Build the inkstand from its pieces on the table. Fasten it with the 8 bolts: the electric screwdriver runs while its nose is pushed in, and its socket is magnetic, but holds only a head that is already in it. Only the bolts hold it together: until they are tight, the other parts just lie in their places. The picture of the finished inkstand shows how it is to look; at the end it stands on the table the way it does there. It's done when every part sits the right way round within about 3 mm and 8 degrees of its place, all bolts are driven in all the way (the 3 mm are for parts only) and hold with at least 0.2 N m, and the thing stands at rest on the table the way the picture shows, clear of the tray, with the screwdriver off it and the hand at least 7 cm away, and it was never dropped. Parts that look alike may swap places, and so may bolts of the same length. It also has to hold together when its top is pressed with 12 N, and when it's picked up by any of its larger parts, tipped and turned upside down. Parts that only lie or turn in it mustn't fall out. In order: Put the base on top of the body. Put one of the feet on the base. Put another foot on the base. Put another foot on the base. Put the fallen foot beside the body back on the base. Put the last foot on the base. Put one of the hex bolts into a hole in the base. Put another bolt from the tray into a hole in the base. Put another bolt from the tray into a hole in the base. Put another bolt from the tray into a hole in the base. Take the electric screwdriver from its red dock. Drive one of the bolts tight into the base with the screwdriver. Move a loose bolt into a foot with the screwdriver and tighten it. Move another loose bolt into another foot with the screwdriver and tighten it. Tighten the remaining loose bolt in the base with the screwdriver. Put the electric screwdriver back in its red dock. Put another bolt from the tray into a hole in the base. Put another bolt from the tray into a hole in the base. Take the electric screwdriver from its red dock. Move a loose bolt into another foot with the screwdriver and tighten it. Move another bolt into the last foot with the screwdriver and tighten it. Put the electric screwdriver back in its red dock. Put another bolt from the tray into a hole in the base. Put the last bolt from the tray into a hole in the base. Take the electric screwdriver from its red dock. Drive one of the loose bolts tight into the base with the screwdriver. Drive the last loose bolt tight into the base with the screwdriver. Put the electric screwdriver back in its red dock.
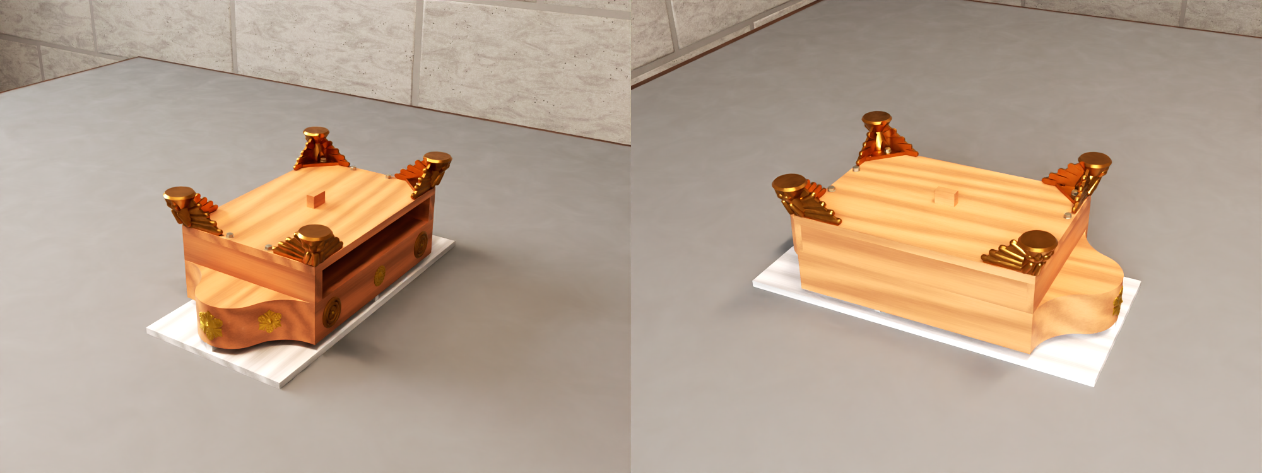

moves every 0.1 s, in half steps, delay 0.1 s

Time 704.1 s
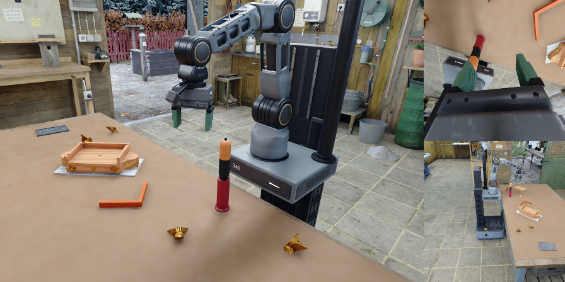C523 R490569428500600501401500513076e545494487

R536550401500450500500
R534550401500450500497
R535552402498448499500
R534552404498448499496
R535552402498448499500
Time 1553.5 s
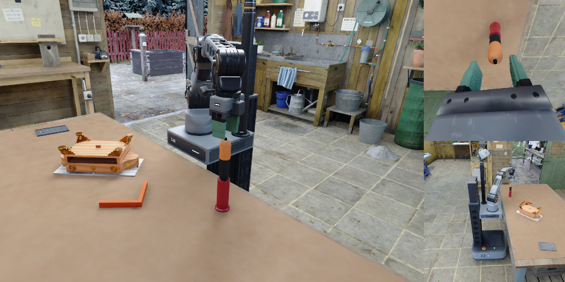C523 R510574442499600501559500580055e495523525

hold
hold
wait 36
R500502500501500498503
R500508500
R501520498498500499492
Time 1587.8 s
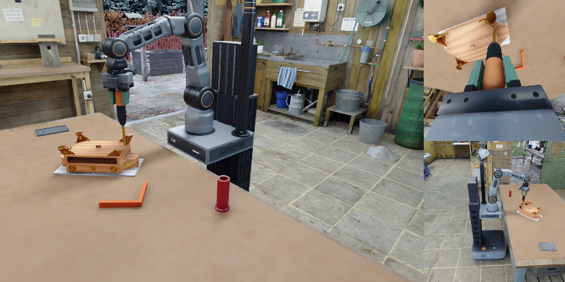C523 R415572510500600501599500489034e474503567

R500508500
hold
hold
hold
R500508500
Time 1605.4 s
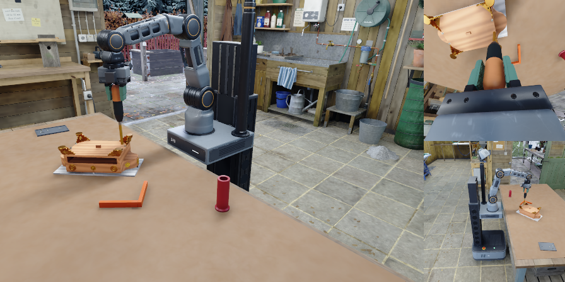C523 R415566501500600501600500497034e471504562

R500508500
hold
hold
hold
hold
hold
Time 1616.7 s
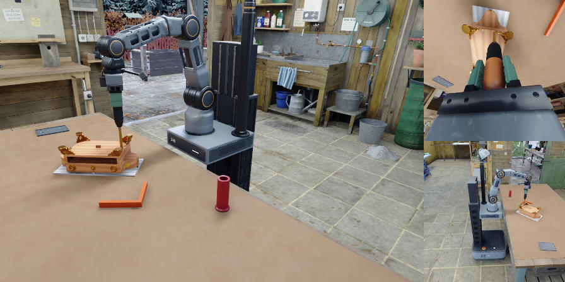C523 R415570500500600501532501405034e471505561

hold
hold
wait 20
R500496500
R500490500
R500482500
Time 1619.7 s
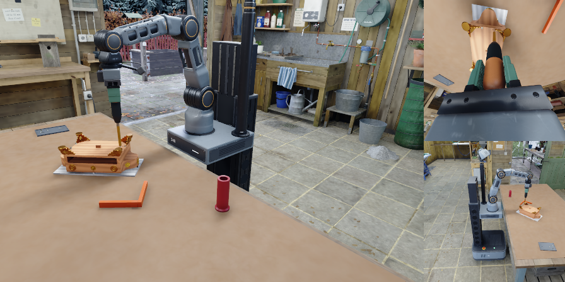C523 R413565496500600501529501404034e468506558

R489502472500506500500
R495504478500504500500
R499502486
R502500492
R502498497
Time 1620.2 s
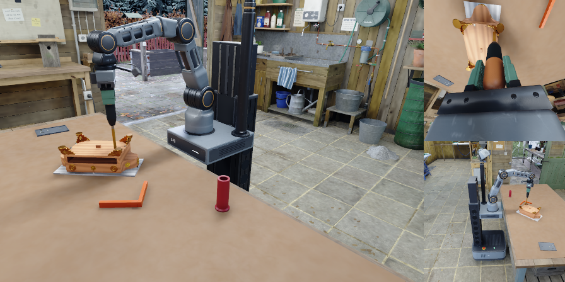C523 R411566491500600501526501403034e466508555

hold
hold
hold
hold
hold
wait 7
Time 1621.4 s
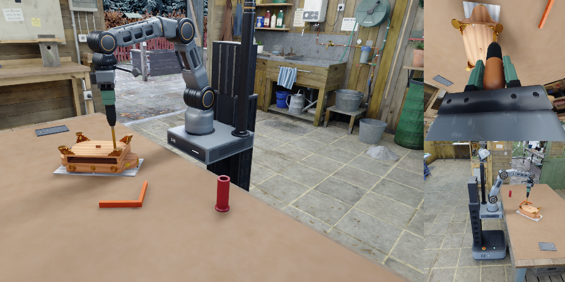C523 R412566490500600501526501403034e466508555

hold
hold
hold
hold
hold
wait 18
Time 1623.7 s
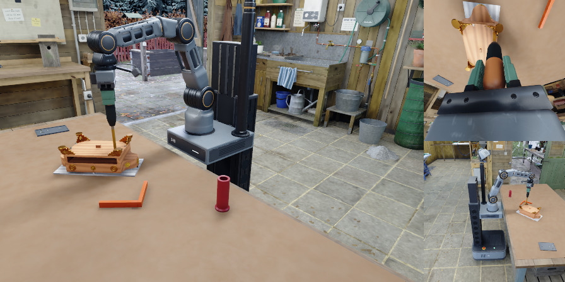C523 R412566490500600501526501403034e466508555

hold
hold
hold
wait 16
R501498498
R502500497
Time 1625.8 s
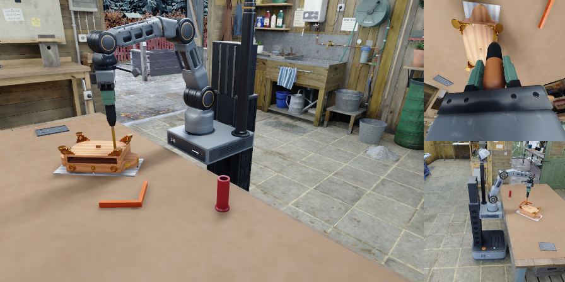C523 R412566490500600501526501403034e466508554

R502502497
R502504497
R502502497
hold
R500498500
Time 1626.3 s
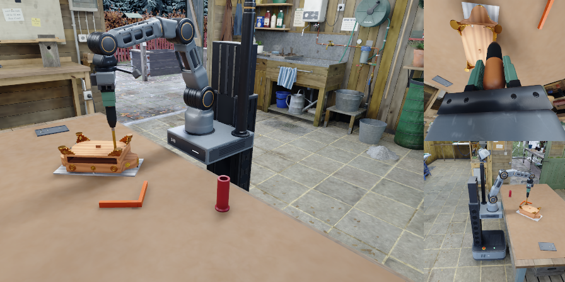C523 R412567489500600501526501403034e466508554

hold
hold
R500498500
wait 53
R500500500
R499502502
R499504502
R500506500
R500506500
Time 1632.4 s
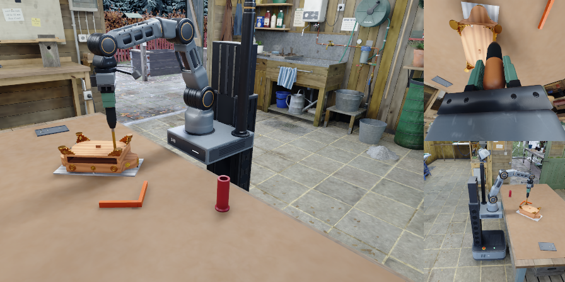C523 R412568489500600501526501403034e465508554

R500506500
R502504501
R502504501
R500504500
R500498500
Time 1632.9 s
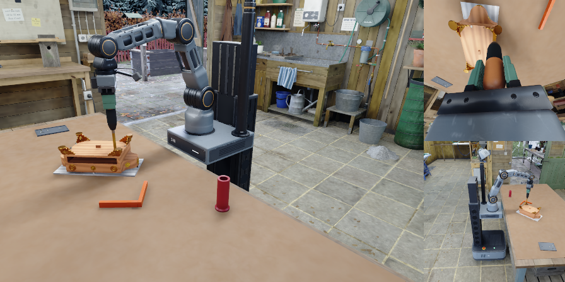C523 R412570489500600501526501403034e466508554

R500498500500500500500
hold
hold
hold
hold
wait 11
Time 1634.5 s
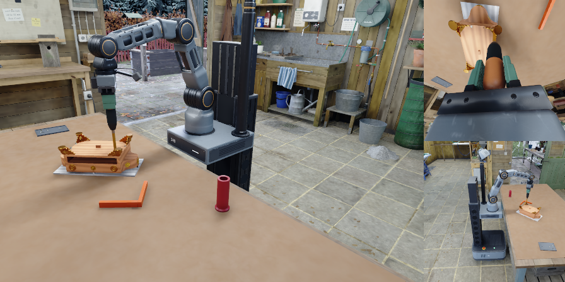C523 R412569489500600501526501403034e466508554

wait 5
R500500500
R500504500
R500508500
hold
R500508500
hold
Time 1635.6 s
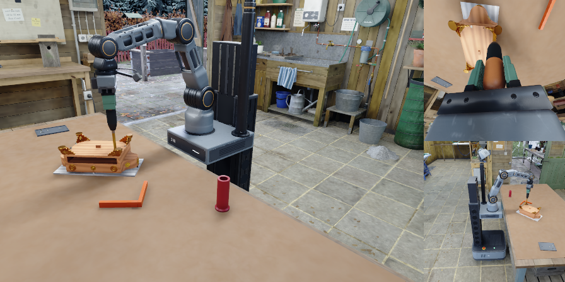C523 R412570489500600501526501403034e466508554

R500508500
hold
R500508500
hold
R498508499
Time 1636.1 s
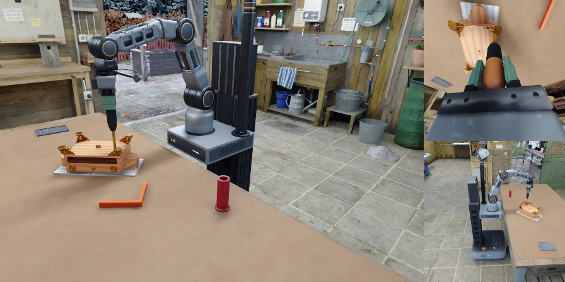C523 R412570489500600501526501403034e466508554

R498510499
hold
R500508500
hold
R500508500
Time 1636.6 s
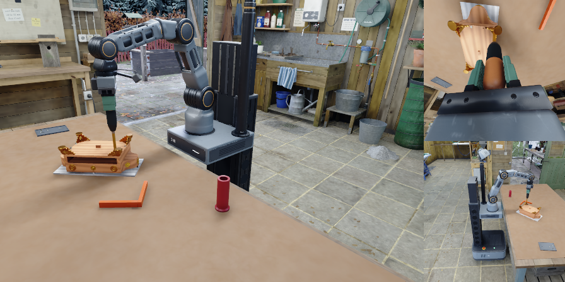C523 R412571489500600501526501403034e465508554

hold
hold
R500508500
R500510500
hold
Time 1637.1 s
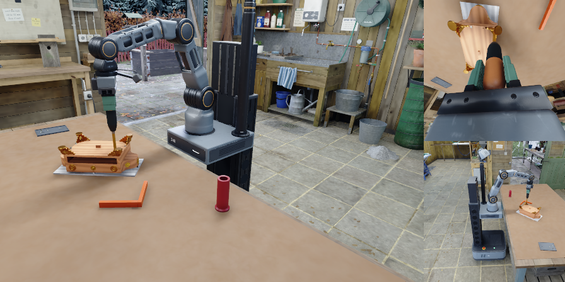C523 R412571489500600501526501403034e465508554

hold
hold
hold
hold
hold
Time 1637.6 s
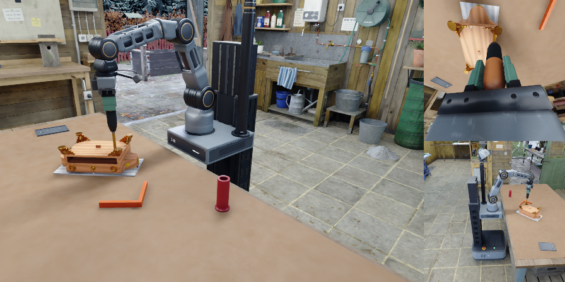C523 R412571489500600501526501403034e465508554

R500510500
hold
hold
hold
hold
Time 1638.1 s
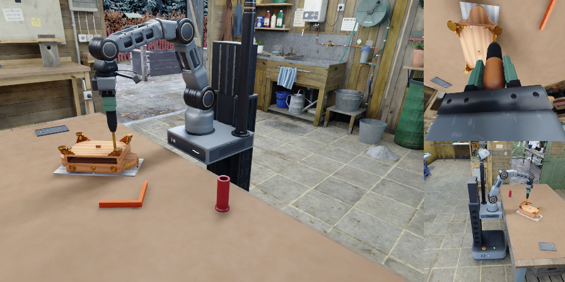C523 R412571489500600501526501403034e465508554

hold
hold
R498510499
hold
hold
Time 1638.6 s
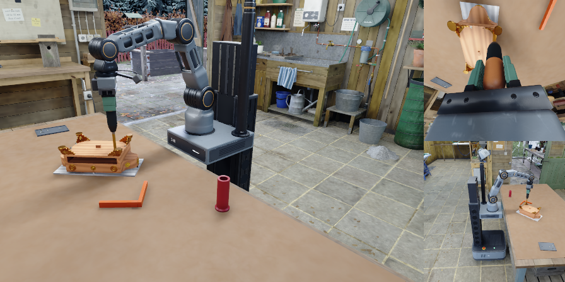C523 R412571489500600501526501403034e465508553

hold
hold
hold
R500510500
hold
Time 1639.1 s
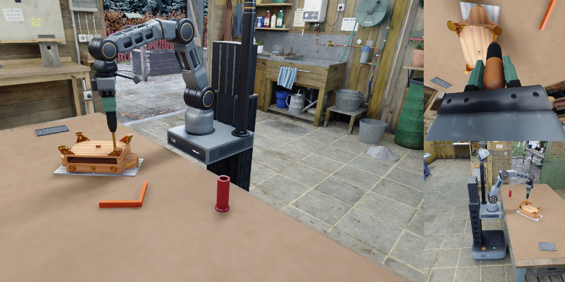C523 R412572489500600501526501403034e465508553

R500508500
hold
hold
R500510500
hold
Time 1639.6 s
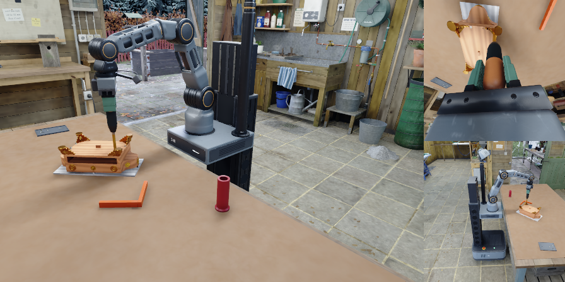C523 R412572489500600501526501403034e465508554

hold
hold
R500508500500502500500
hold
hold
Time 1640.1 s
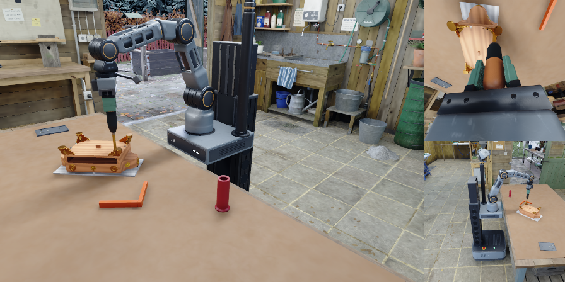C523 R412572490500600501526501403034e465508554

hold
R498510499
hold
hold
hold
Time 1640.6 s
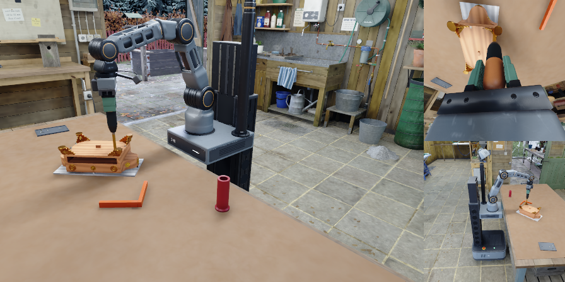C523 R412572489500600501526501403034e465508553

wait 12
R500508500
R500504500500496500500
R500500500500494500500
R500496500500492500500
R500494500500494500500
R500492500
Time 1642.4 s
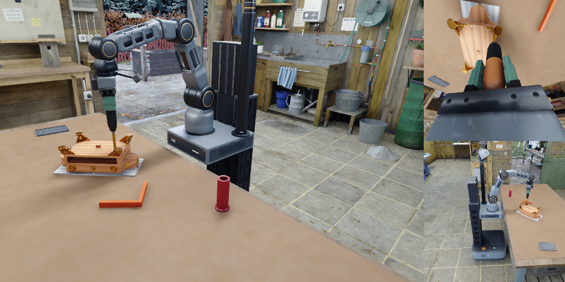C523 R412571489500600501530501405034e466508554

R500488500
R500488500
R500492500
hold
hold
hold
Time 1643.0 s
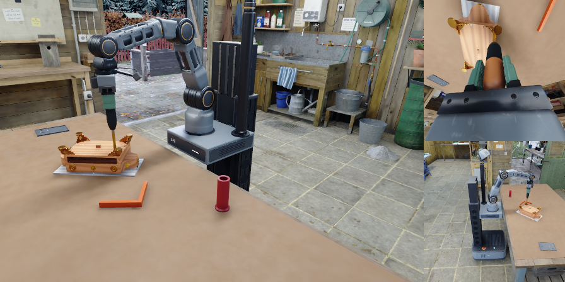C523 R412569489500600501530501405034e466508554

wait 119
R499496502
R498494503
R497488505
R496482507500502500500
R492478509500512500500
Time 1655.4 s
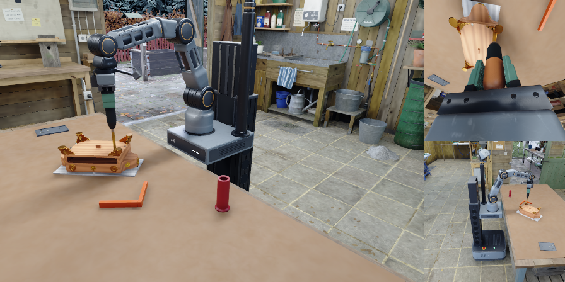C523 R411568490500600501530501405034e466508554

R488476512500526500500
R482478510500542500500
R478482510500558500500
R474490508500574500500
R475496506500584500500
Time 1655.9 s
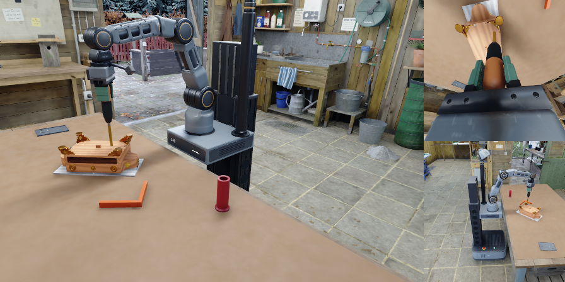C523 R407563493500600501488501401034e464508555

R474498505502590501500
R473498507502590501500
R473498507500590500500
R473498507500590500500
R471496506500590500500
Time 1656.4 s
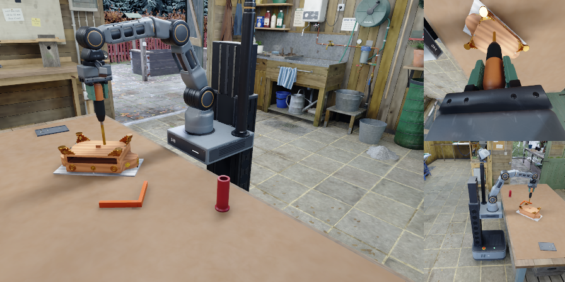C523 R400563494500600501420501440034e460510553

R471498506500592500500
R474498505500592500500
R474498505500590500500
R472498504499590502500
R471498506500590500500
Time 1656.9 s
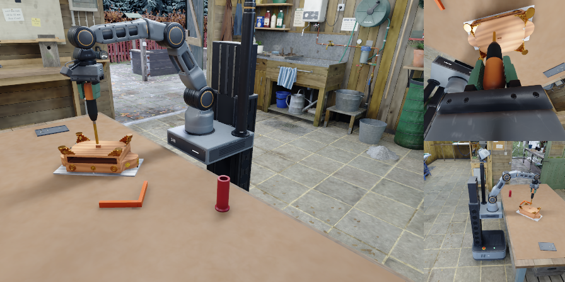C523 R392563495500600501402500518034e456512551

R473496507500592500500
R474496505500592500500
R474498505500590500500
R473498507500590500500
R473498507500590500500
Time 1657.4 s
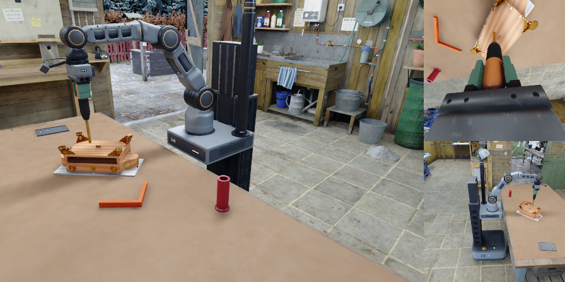C523 R385563497500600501446500584034e451515550

R473498507500592500500
R473498507500592500500
R473498507500590500500
R473496507500590500500
R471496506500592500500
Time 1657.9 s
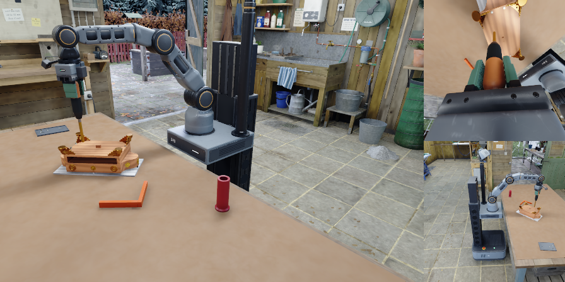C523 R378563498501600501524499597034e445519548

R471496506502592501500
R474498505502590501500
R474498505500590500500
R473498507499592502500
R474500505499586502500
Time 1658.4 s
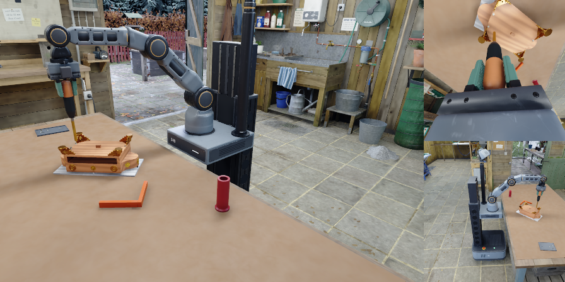C523 R370563500500600501588499548034e440524547

R476504504500578500500
R482510503500562500500
R486516503500546500500
R493516503500528500500
R496516502500514500500
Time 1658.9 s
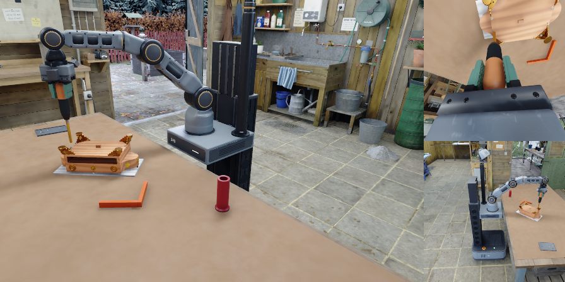C523 R366566501500600501600500500034e436528546

R499514502
R500508500
R500502500
hold
hold
hold
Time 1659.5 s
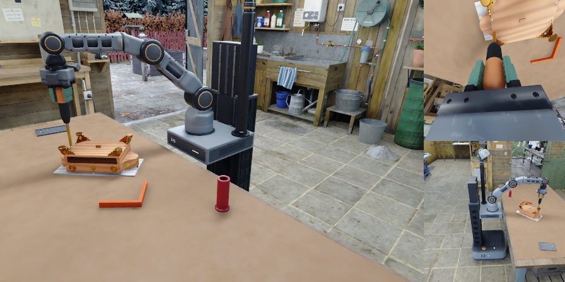C523 R366568501500600501600500498034e436528546

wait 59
R500500500
R499502497
R500502496
R500500496
R502500497
R501500498
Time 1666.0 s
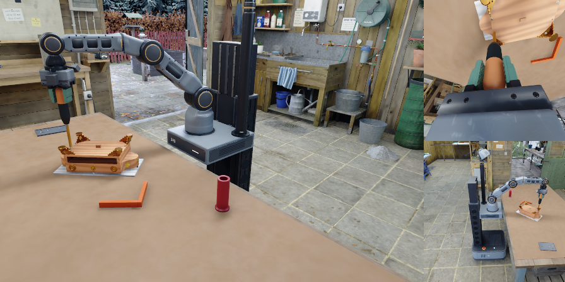C523 R366569500500600501600500498034e436528546

R500500500
R500500500
hold
hold
hold
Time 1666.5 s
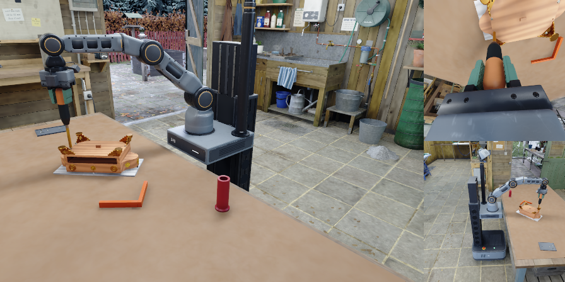C523 R366570500500600501600500498034e436528546

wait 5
R500498500500496500500
R500500500500478500500
R500502500500454500500
R500502500500426500500
R500502500500406500500
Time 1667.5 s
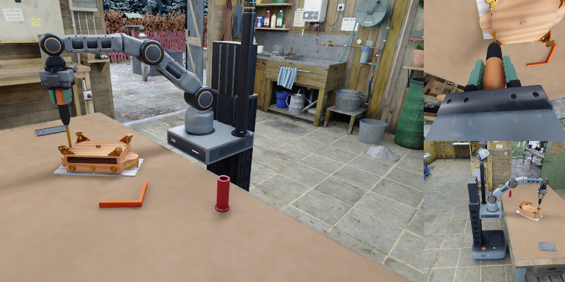C523 R366570500500600501598500520034e436528546

R500502500500398500500
R500502500500398500500
R500500500500398500500
R500500500500396500500
R500500500500396500500
